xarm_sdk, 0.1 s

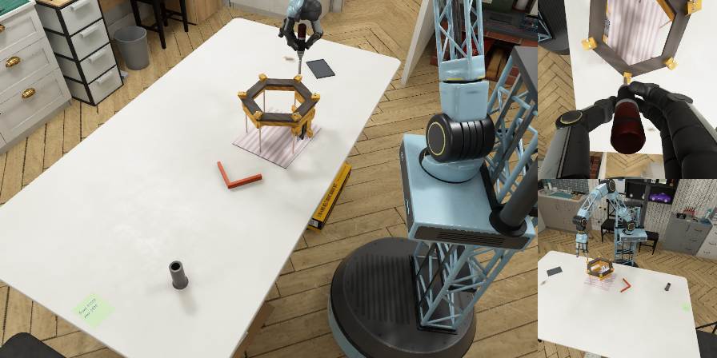R 529 -503 353, 3 -1 -100, 96 -28 3, 15, tips 0 -23 174, 30 11 175, 0 15 177, -30 95 176. Base. Camera 464 934 1154, 9 -67 -73, -99 -13 0
arm.set_servo_cartesian([529.1, -502.7, 352.9, 178.1, 0.1, 73.6])
arm.set_gripper_position(85)
arm.move_thumb(0.0, -23.3, 174.1)
arm.move_index(30.3, 10.7, 175.4)
arm.move_middle(0.0, 15.3, 176.9)
arm.move_ring(-30.3, 94.8, 176.1)
base.move(0.0, 0.0, 0.0)

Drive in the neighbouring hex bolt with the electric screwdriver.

arm.set_servo_cartesian([529.6, -502.2, 352.7, 178.1, 0.0, 73.6])
arm.set_gripper_position(3)
arm.move_thumb(0.0, -3.5, 165.3)
arm.move_index(30.3, -0.9, 170.5)
arm.move_middle(0.0, -4.6, 168.8)
arm.move_ring(-30.3, 94.7, 176.1)
